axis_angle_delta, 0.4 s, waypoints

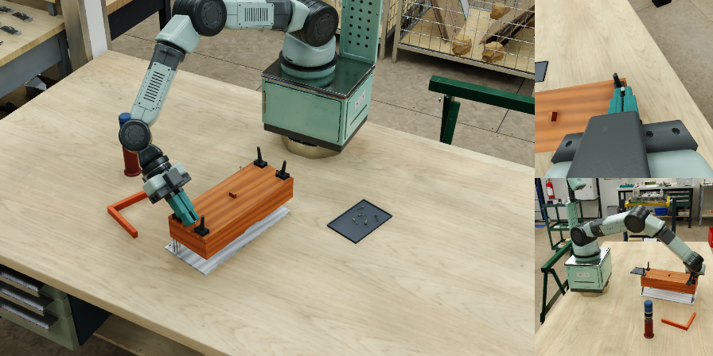R 618 -25 148, 18 73 -66, 97 -23 2, 6. Camera 1664 734 1239, -70 -38 -61, -47 88 0

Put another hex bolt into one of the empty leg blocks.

position: 0.0 0.0 -0.3; gripper: 0.0
